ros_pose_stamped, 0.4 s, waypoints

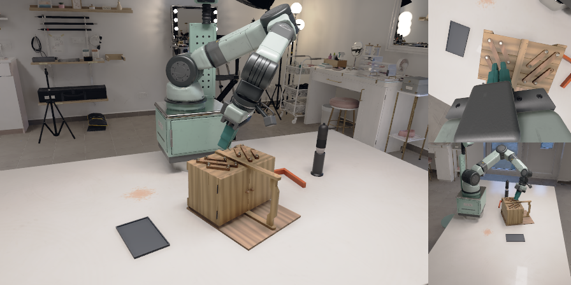R 389 -33 230, -29 -26 -92, -67 75 0, 6. Camera 1160 -374 549, -87 35 -35, 37 93 2
pose: {position: {x: 0.3892, y: -0.0335, z: 0.2301}, orientation: {x: 0.349, y: -0.916, z: 0.071, w: 0.187}}
gripper: {position: 0.0061}

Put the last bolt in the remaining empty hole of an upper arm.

pose: {position: {x: 0.3466, y: 0.0144, z: 0.2303}, orientation: {x: 0.566, y: -0.785, z: 0.143, w: 0.207}}
gripper: {position: 0.0001}
